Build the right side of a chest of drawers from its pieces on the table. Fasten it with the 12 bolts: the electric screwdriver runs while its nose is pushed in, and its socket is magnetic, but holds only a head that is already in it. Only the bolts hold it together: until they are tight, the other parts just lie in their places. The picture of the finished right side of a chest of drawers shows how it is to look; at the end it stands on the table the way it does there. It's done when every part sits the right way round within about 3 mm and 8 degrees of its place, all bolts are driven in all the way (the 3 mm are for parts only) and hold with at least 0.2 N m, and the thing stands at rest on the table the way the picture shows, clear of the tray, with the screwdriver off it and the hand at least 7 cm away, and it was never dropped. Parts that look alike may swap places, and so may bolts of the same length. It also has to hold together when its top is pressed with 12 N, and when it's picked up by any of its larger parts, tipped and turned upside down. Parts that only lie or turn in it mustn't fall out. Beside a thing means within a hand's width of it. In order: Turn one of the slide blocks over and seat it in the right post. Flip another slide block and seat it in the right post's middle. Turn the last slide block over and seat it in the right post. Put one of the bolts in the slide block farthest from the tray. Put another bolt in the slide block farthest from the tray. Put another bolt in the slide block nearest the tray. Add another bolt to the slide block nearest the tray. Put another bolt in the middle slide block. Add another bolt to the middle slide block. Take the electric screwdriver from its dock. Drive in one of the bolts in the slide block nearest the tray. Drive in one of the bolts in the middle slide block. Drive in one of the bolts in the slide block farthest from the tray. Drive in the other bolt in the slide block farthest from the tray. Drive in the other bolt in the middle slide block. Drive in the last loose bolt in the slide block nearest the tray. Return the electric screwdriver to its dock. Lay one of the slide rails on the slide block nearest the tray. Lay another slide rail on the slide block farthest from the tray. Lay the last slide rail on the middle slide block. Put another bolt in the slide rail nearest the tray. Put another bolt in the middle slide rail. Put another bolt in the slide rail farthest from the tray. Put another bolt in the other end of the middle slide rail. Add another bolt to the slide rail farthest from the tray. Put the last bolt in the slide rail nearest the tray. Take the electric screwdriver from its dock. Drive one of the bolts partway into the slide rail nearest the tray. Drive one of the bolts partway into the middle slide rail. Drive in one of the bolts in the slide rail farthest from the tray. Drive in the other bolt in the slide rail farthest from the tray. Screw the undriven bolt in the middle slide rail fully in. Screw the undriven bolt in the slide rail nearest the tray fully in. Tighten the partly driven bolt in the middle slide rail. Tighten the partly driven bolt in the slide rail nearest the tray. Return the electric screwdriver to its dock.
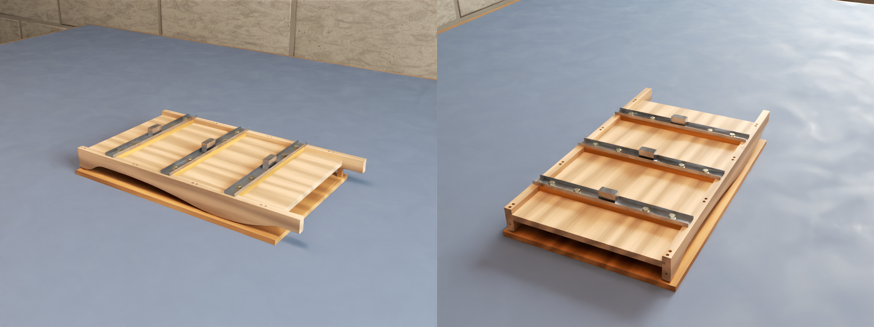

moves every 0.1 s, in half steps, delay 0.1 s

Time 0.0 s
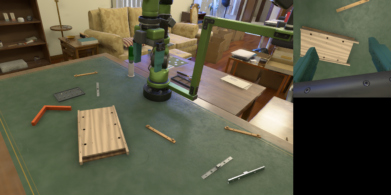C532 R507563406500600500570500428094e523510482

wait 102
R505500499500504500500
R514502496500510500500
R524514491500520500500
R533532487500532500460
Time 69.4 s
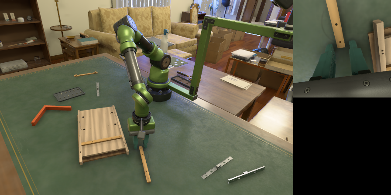C532 R504640384500600500402500478029e483539445

R500484496
R504472486
R508464470e495510493
R512462449
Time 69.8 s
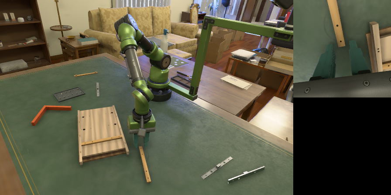C532 R504635382500600500402500478029e484538446

R513468434e501538463
R519478428e504548454
R516490433e508548454
R511498453
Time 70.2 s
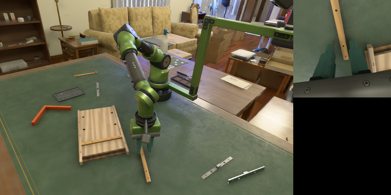C532 R508629367500600500402500478029e484546439

R506500474e504524481
R503500488
hold
hold
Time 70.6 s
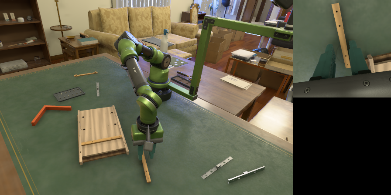C532 R509629362500600500402500478029e486552433

hold
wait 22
R500504500
R499512502
R498522503500500500496
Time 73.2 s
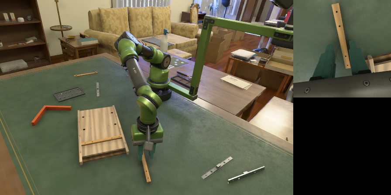C532 R509629362500600500402500478029e485552433

R498532503
R497538505
R500532504
R499522502
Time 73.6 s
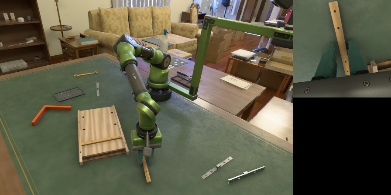C532 R509636363500600500402500478025e484554433

R500512500
R500506500
hold
hold
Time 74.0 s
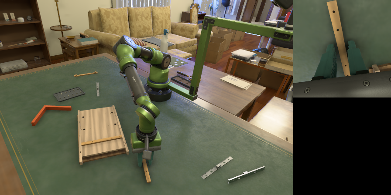C532 R509639363500600500402500478025e484556432

R500500500500500500475
hold
hold
hold
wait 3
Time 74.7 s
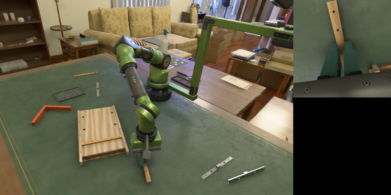C532 R509639363500600500402500478012e484556432

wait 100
R500498500
R500494500
R500490500
R500488500
R500486500
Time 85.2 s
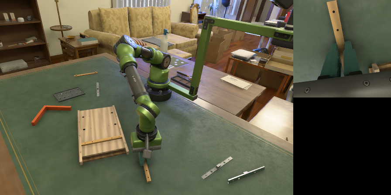C532 R509638363500600500402500478012e484555432

R500488500
R500494500
hold
R500498500
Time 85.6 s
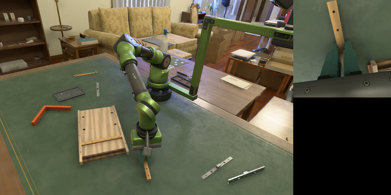C532 R509635363500600500402500478012e484554433

hold
hold
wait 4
R501496503
R501488505
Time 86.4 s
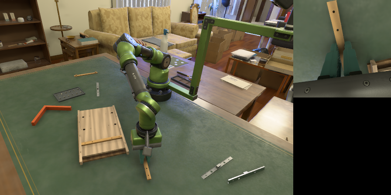C532 R509635363500600500402500478012e484554433

R502470513
R502454520
R501440522
R502430520e497466528
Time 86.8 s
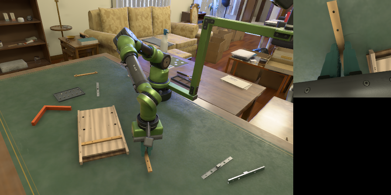C532 R509627366500600500402500478012e484549436

R503420515e492476525
R502414513e490484522
R501410510e496482519
R501410510e503480515
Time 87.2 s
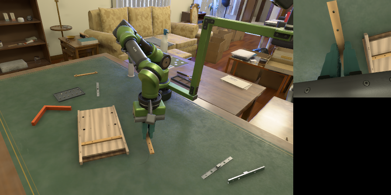C532 R510609370500600499402500478012e483543442

R501414510e497492510
R503418511e485516498
R499436509e479532488
R500456504e482536483
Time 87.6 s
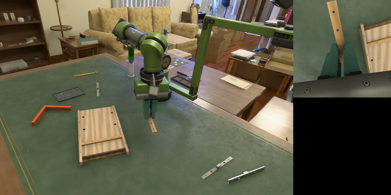C532 R510590372500600499403500478012e482542444

R501478503e490528485
hold
R500500500
hold
